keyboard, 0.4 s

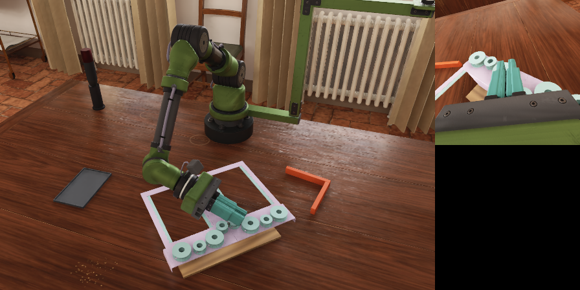R 39 612 580, 86 34 -38, -40 0 -92, 6. Camera 1478, -1 58 81, 100 1 0

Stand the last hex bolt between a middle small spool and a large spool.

> f4 w5 x2
